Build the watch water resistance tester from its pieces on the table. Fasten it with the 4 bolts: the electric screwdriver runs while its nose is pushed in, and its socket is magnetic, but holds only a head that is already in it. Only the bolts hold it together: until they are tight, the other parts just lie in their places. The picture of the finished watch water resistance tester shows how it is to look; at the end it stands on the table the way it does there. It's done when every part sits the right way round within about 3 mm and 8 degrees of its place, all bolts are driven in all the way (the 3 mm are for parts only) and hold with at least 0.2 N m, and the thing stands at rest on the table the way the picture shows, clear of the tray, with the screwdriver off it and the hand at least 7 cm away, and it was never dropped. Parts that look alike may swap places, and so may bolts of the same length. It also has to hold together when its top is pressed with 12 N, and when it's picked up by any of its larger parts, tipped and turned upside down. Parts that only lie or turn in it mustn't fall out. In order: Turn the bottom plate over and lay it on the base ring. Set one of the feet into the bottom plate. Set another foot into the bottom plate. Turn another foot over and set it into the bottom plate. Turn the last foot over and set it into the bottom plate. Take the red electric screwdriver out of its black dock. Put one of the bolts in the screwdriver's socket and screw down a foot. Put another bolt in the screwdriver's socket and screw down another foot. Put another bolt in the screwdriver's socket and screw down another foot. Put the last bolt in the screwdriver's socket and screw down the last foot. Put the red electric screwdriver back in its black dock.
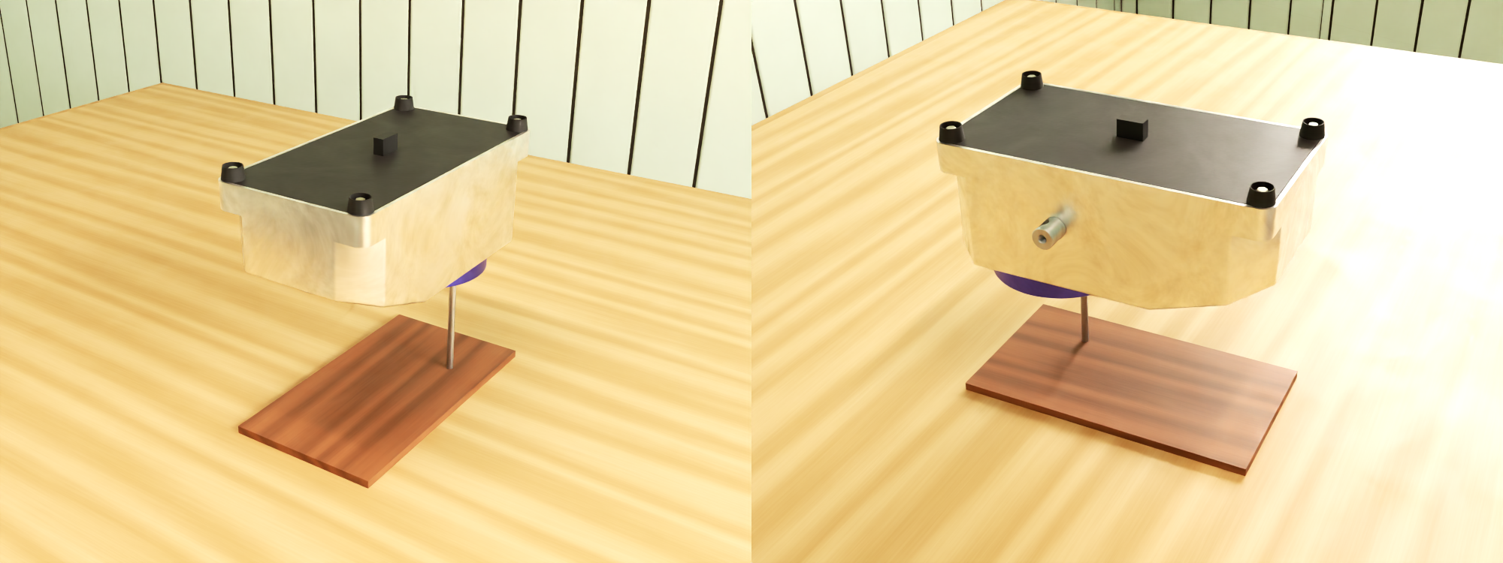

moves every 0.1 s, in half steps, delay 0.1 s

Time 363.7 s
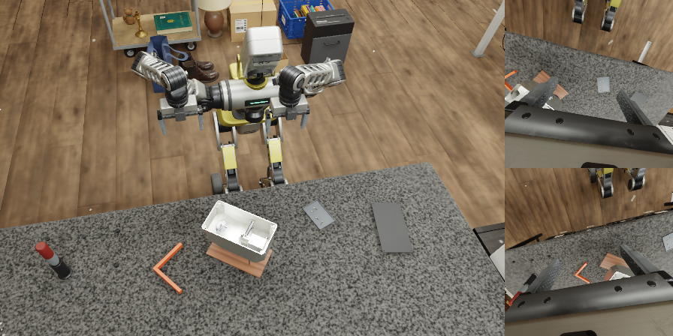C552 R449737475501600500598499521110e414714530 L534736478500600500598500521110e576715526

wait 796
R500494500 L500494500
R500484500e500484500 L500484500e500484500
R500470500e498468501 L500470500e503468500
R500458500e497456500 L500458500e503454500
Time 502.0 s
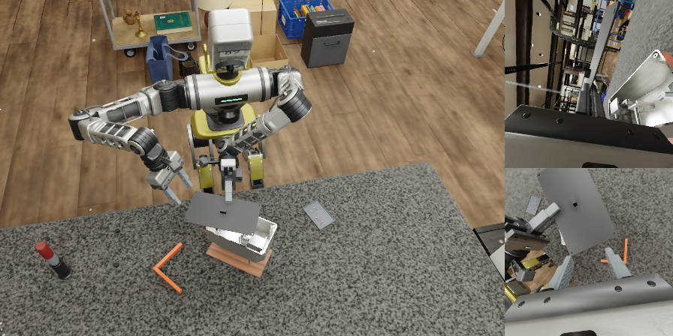C552 R461743414541590483463500407043e384718458 L489752414504499400500600499001e538701471

R593474468503482510500
R588482469503482510500
R575506474501484509500
R558528481502488506500
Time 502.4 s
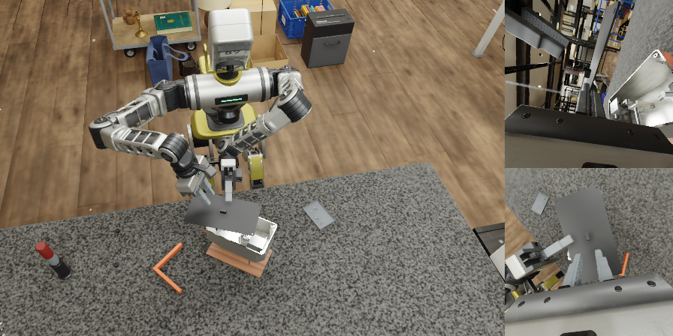C552 R480738407535593491476500403024e405712447 L489752414504499400500600499001e538701471

R530538491
R510536497
R500522500498500501500
R500508500
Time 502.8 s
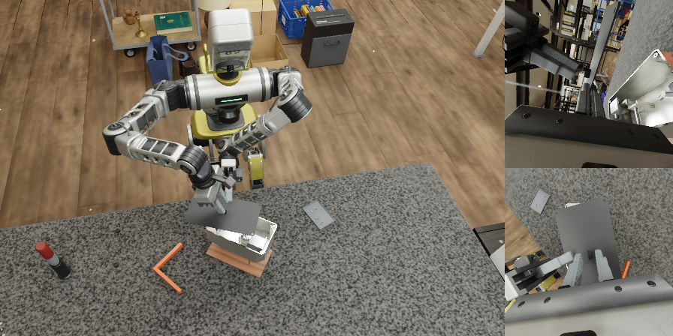C552 R486746405533594493479500402024e409715445 L489752414504499400500600499001e538701471

R500500500500500500500
R498500501
hold
hold
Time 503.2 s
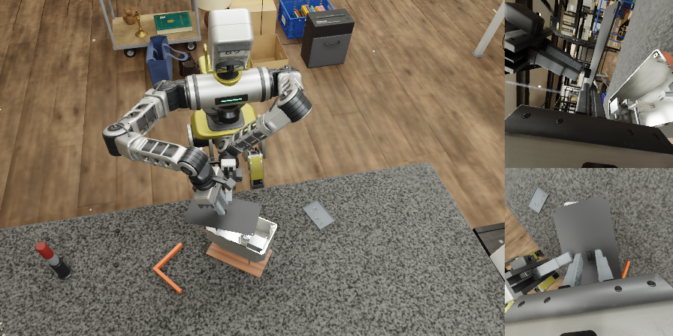C552 R486746405533594493479500402024e408715445 L489752414504499400500600499001e538701471

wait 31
R500508500
R498516501500502500500
R498522501
R498520501
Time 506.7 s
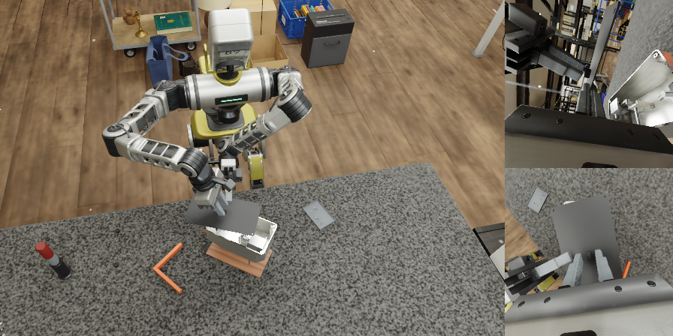C552 R486748405533594493479500402024e408716445 L489752414504499400500600499001e538701471

R500512500
R500504500500500500476
hold
R501500502
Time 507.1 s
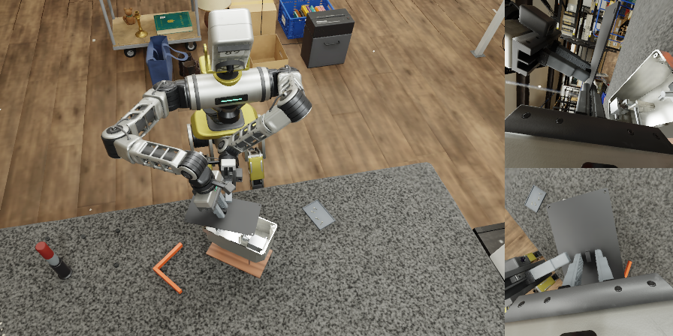C552 R485751405533594493478500402007e407717445 L489752414504499400500600499001e538701471

hold
hold
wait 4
Re504518495
hold
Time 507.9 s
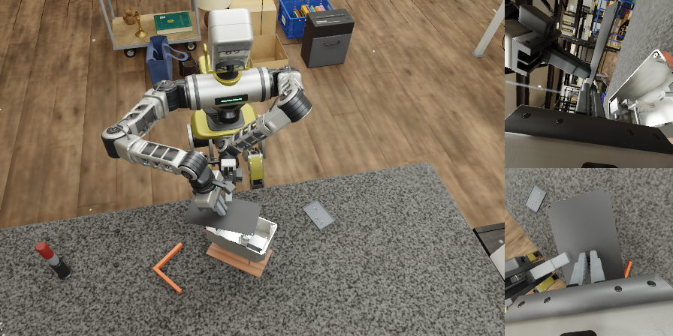C552 R485751406533594493479500402007e407718445 L489752414504499400500600499001e538701471

hold
hold
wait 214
L498498501500500500515
hold
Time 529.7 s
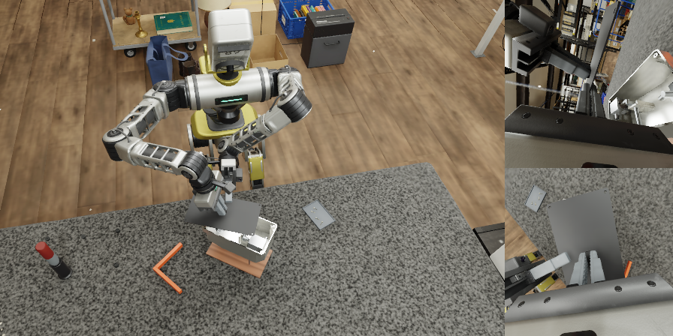C552 R485751406533594493479500402007e408719444 L489752414504500400500600500007e538701471

R500500500500500500500
R500496500
R502496489 L501502512
R502498469500502500500 L500502534
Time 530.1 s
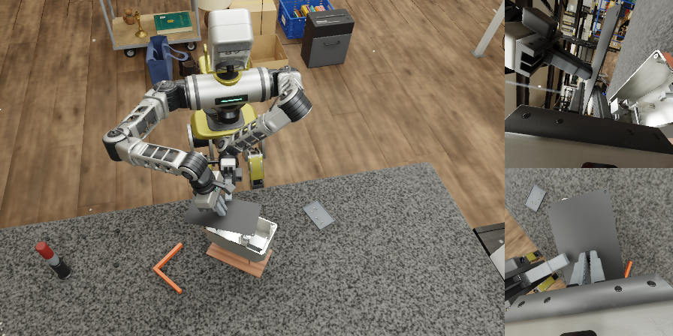C552 R486751405533594493479501402007e408719444 L489752415504500400500600499016e538701471

R514510468500508500500 L507498551504500499500
R533530488499514498500 L524492554511500502500e520470515
R546546516499518498500 L546486536518500504500e547452528
R548556539499520498500 L564480511526500506500
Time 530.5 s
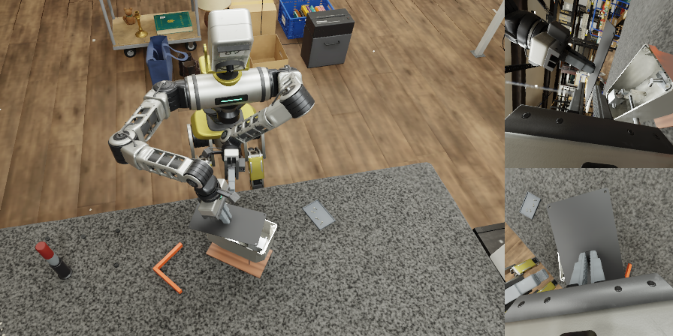C552 R492757402532594490470501405007e413721443 L494750425504507400499600507016e543695474

R539560541499520498500 L573478489531500505500
R524562527500516500500 L575476478533500506500
R511556512502510499500 L573476475533500506500
R503544505 L572476473535502507500e595478570
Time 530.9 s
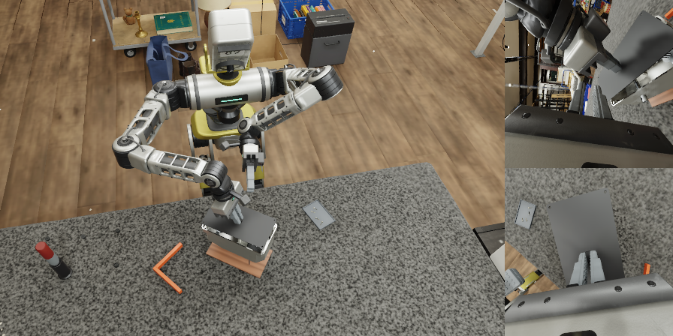C552 R498770408532594486459501409007e414726442 L510745421503531405495595531016e566688486

R500526503 L572478473535502507500
R498510501 L573478475533500506500
L573478478532500507500
L568476481529500506500
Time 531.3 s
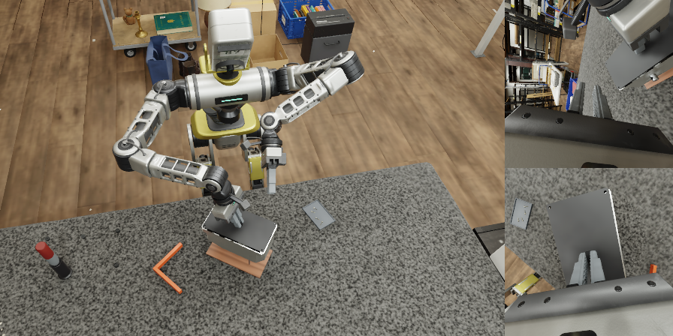C552 R498774408532594486458501409007e413728442 L525741416500553415490584553016e581685500

L559476487523502505500e528496539
L549482489517502503500
L534488493508500501500
hold
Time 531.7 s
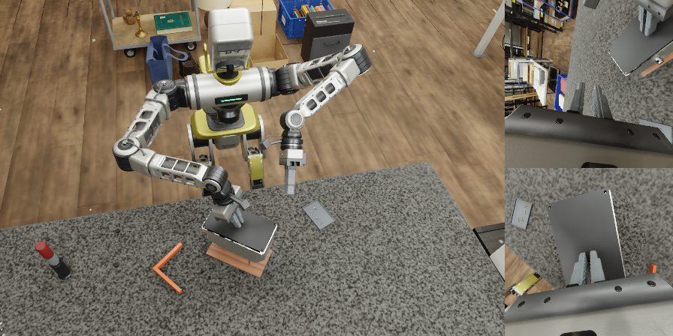C552 R498774408532594486458501409007e413728442 L536737413498564423488576563016e586686506

L503498500
hold
hold
hold
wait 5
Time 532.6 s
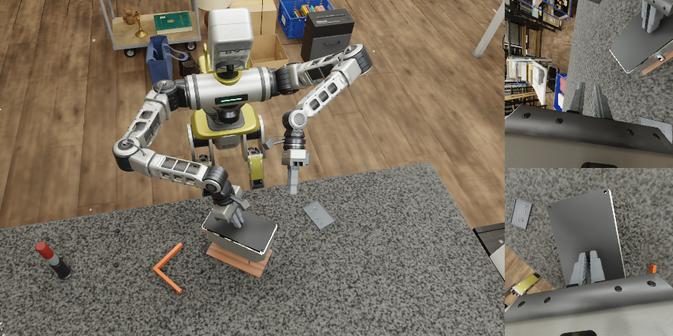C552 R498774408532594487458501409007e413728442 L536736413498564423488576564016e587686506

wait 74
R502500499497502502500
R500504497495502503500
R500506497495500503500
R499506498
hold
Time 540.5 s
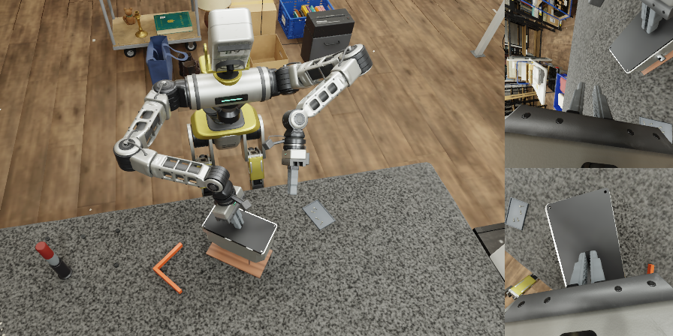C552 R498775408530594484458498409007e414728441 L536736413498564423488576564016e587686506

R497502502
R498500504
hold
R501500502500500500500
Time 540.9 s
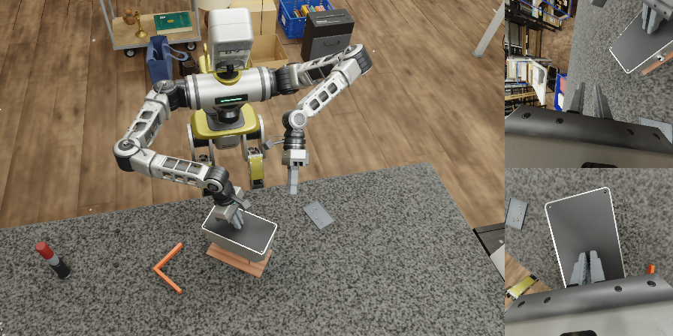C552 R498776408530594484458498409007e414728442 L536736413498564423488576563016e587686506

R501500502502500499500
R500502500503500498500 L500500500
R500500500503500498517
R500500500
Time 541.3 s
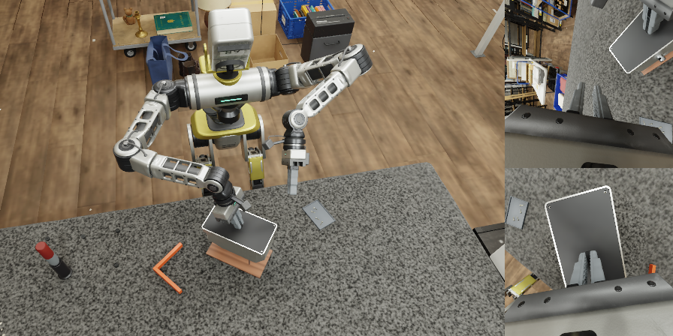C552 R498776408531594486458500409012e413728442 L536736413498564423488576563016e587686506

hold
hold
hold
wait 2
Re503530498
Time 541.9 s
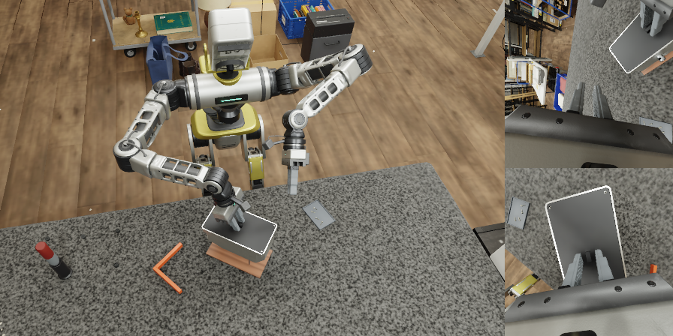C552 R498776408531594486458500409024e413728442 L536736413498564423488576563016e587686506

hold
hold
hold
hold
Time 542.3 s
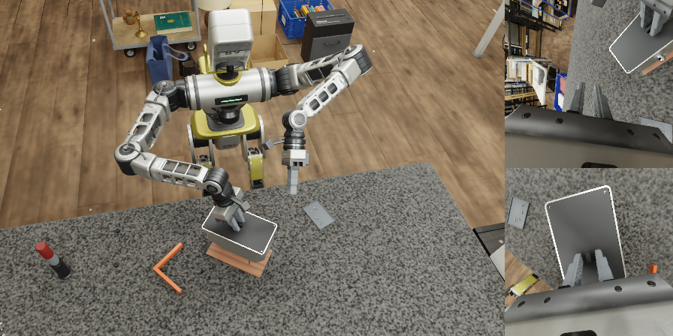C552 R498776408531594486458500409024e414732441 L536736413498564423488576563016e587686506

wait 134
R500494500
R498474501
R490454503
R457450509
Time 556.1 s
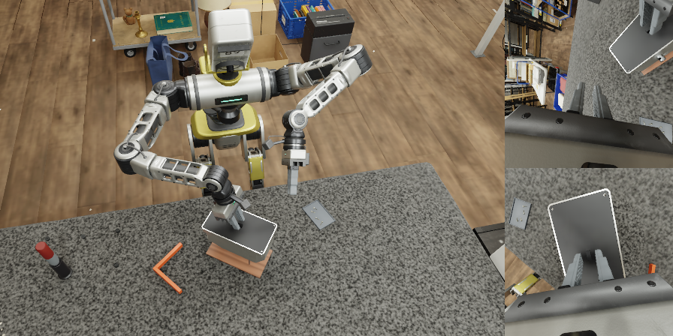C552 R497771408531594486458500409024e413730442 L536736413498564423488576563016e587686506

R425458512499502498500
R404476514
R400496515499502496500
R401512517
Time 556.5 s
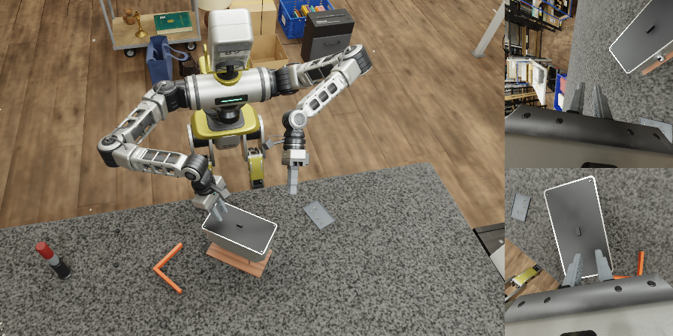C552 R478765411533593484457500410024e396729448 L536736413498564423488576563016e587686506

R401520517498502497500
R403526516498502497500
R404530517499500496500
R404534517499500496500
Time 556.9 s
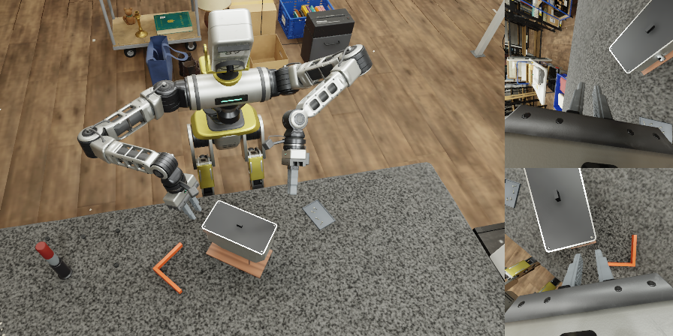C552 R457771415535592482456500410024e377734462 L536736413498564423488576563016e587686506

R404536517499502496500
R406538516
R407540515499502498500
R407544515498502497500
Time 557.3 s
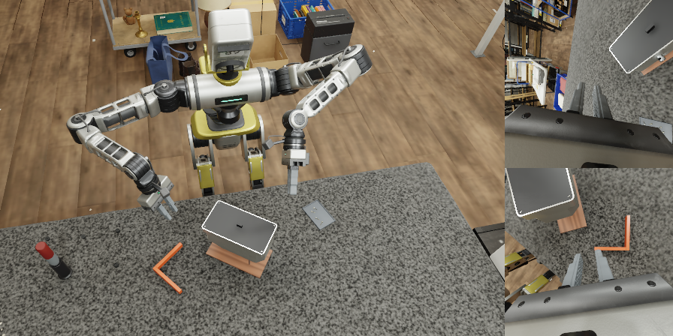C552 R437779418538591481455500411024e365735479 L536736413498564423488576564016e587686506

R407546515498502497500
R410548515499502496500
R412550514499502496500
R412552514498502497500
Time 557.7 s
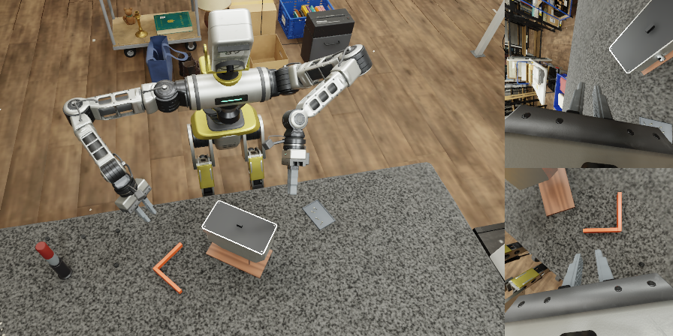C552 R418789421540589479453500412024e358734495 L536736413498564423488576563016e587686506

R414554515498502497500
R417558515498502497500
R417560515498502497500
R421562513498502497500
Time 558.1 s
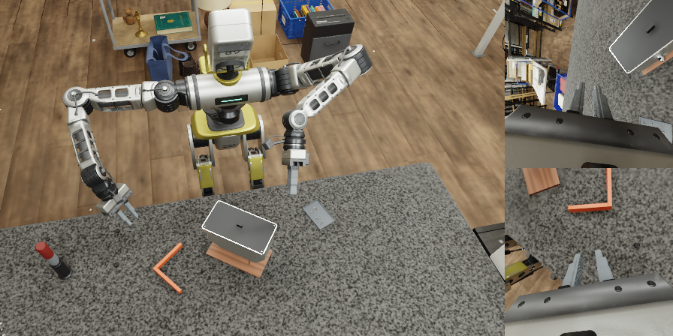C552 R399801424543587477452500412024e357731504 L536736413498564423488576563016e587686506

R425564512498500497500
R439566511499500498500
R454562508
R476552505500500500500
